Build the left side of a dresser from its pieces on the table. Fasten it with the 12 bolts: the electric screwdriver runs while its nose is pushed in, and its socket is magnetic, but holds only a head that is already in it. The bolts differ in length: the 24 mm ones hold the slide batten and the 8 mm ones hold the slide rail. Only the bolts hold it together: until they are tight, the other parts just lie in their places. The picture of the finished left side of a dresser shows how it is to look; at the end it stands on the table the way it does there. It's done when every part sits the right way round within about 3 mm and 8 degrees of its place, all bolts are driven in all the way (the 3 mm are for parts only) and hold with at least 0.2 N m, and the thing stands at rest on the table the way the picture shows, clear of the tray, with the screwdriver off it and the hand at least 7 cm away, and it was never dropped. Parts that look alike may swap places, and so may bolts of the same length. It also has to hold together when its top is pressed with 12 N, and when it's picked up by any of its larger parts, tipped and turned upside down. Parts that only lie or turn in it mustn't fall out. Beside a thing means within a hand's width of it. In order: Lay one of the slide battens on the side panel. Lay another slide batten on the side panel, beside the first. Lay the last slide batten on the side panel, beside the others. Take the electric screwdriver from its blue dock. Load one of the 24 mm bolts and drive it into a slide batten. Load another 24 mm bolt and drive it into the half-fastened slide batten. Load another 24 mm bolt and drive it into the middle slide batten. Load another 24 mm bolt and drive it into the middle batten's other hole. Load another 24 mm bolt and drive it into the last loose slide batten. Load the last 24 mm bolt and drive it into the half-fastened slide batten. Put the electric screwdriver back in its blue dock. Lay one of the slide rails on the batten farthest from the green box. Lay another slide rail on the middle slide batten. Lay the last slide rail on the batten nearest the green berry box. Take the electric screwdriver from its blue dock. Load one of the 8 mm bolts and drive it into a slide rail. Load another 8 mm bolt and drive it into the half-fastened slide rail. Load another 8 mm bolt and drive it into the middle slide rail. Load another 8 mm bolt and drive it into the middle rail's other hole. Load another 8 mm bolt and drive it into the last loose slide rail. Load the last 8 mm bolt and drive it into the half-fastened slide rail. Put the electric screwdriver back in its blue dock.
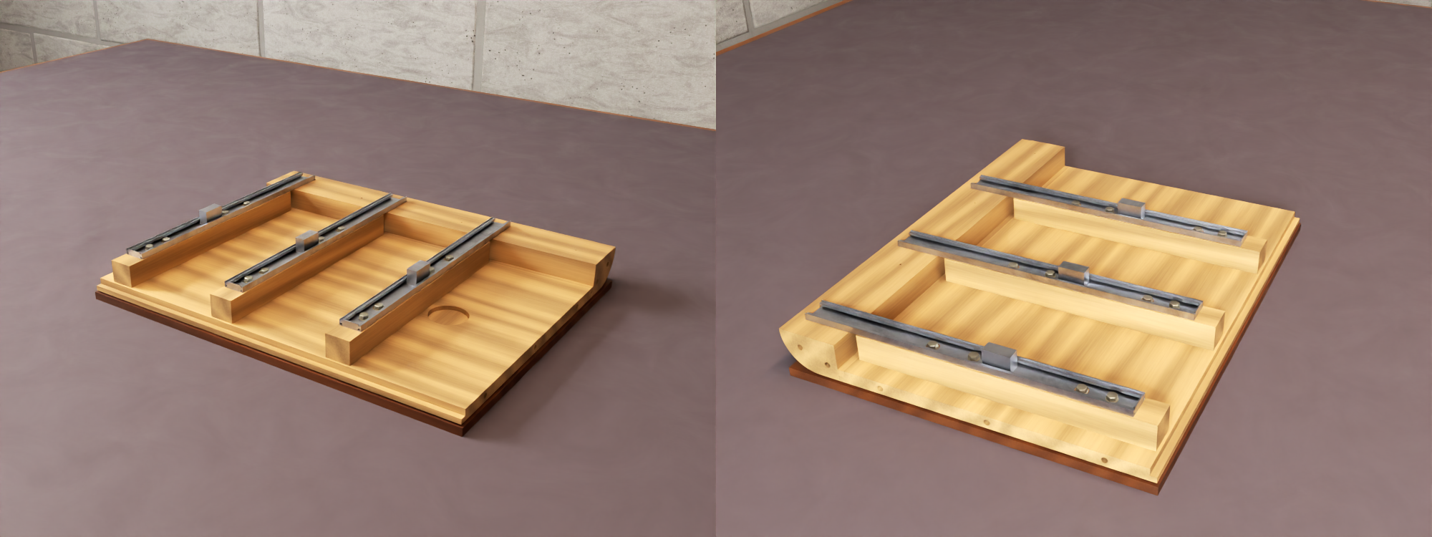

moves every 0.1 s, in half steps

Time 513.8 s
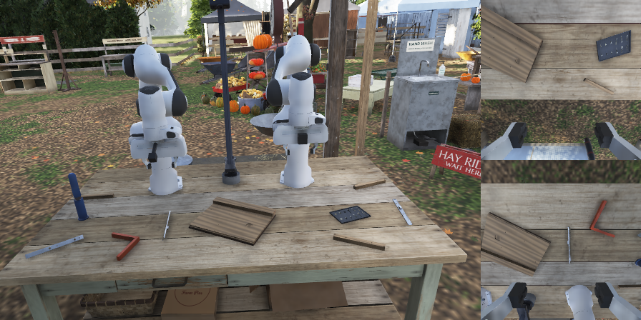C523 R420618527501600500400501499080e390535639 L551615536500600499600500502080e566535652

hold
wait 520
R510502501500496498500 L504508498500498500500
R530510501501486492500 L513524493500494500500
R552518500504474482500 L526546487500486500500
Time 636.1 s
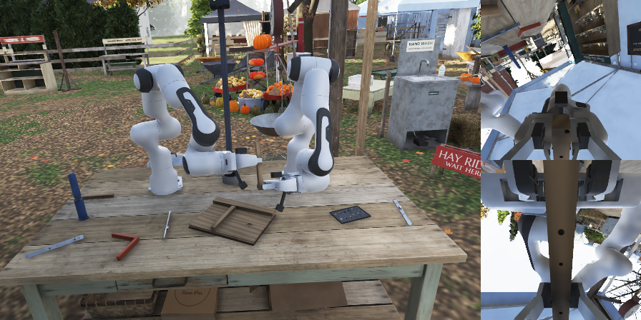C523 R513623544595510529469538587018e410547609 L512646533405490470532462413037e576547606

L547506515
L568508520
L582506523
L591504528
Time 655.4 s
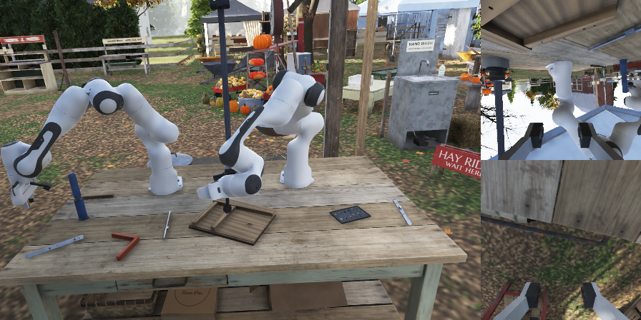C523 R252675573499600499523500403048e348561599 L462656555441538572421495439040e557562587

R539510601502512500500 L500500500
R545510598502512498500
R547512598502512498500
R547512598502510498500e517472532
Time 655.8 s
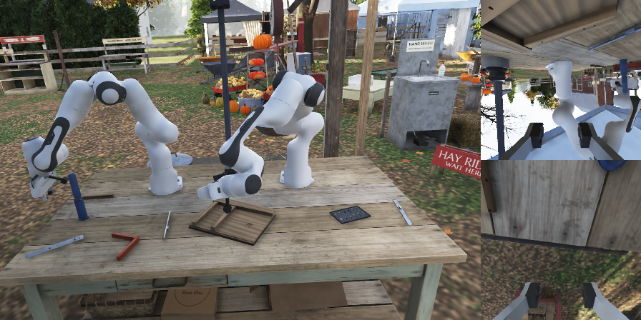C523 R262677594499600500514500401048e351553608 L462656555441538572421495439040e557562587

R547512598502510498500
R547512598502508498500
R545514598502508500500
R542518589502508500500
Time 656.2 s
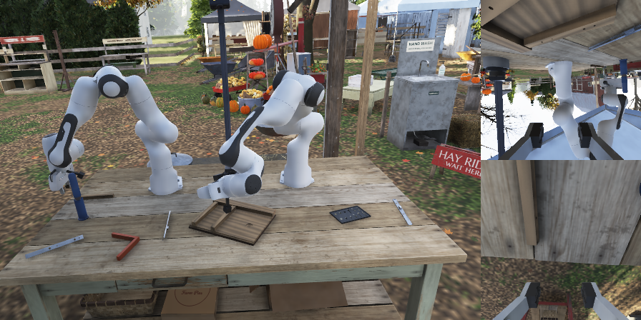C523 R271680615499600501508501400048e353548616 L462656555441538572421495439040e557562587

R537526583500508498500
R527532559500506498500
R517534532
R509524509
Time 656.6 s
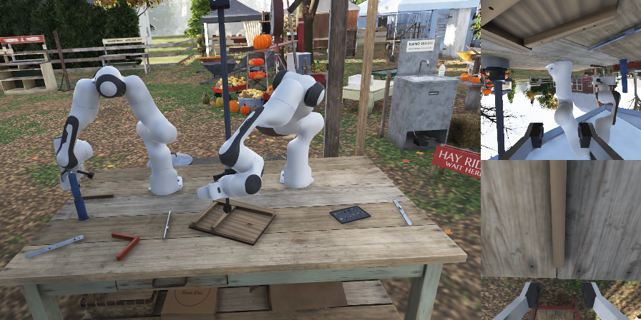C523 R276686626500600501505501400048e351548618 L462656555441538572421495439040e557562587

R502510504
R500502500
hold
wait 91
R500500500500500500493
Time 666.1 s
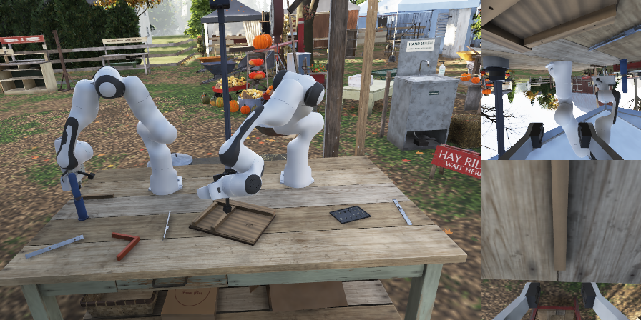C523 R277687626500600501505501400048e350549618 L462656555441538572421495439040e557562587

R502514500
R506534503500500500492e474516501
R508544503
R504538500e467518510
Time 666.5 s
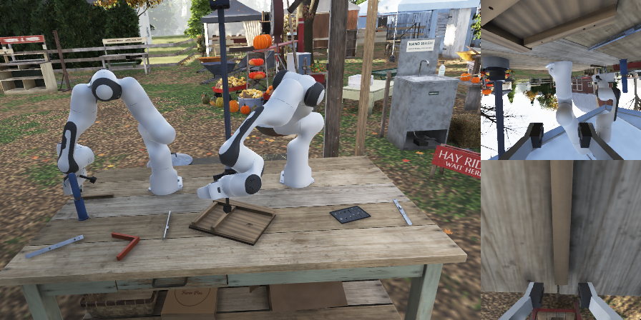C523 R278694626500600501505501400040e345552618 L462656555441538572421495439040e557562587

R502528498
R500522502e479510512
R498516498
Re489504511
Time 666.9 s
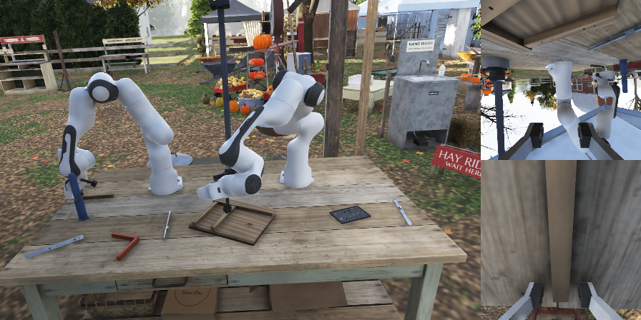C523 R278698626500600501505501400040e341554619 L462656555441538572421495439040e557562587

R500504500
R500502502
R502504500e495500509
hold
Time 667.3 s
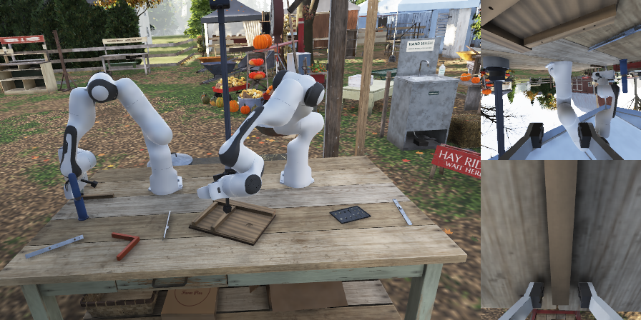C523 R278699626500600501505501400040e339555621 L462656555441538572421495439040e556562587

R500500500
R498500500500500500460
hold
R500500500
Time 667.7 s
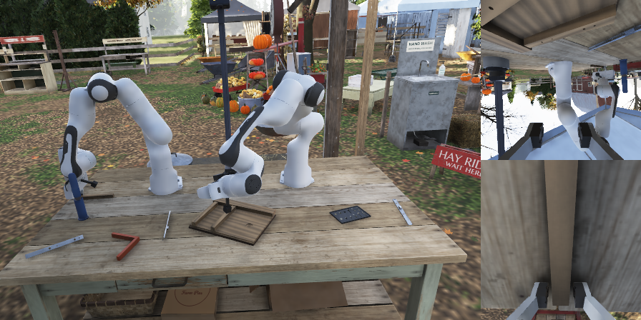C523 R278699626500600501505501400021e339555621 L462656555441538572421495439040e557562587

hold
hold
hold
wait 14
R500496500
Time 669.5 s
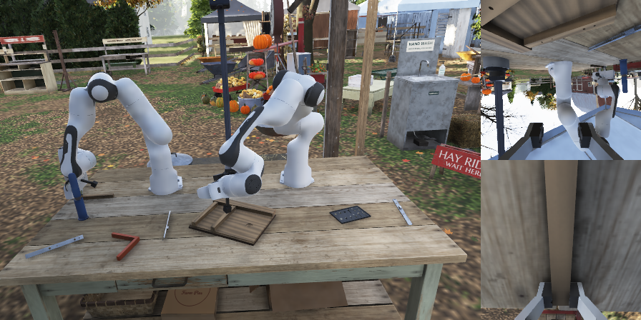C523 R278699626500600501505501400017e339555621 L462656555441538572421495439040e557562587

R502484500
R508466497e526474517
R525446491504500496500
R548436485507504491500
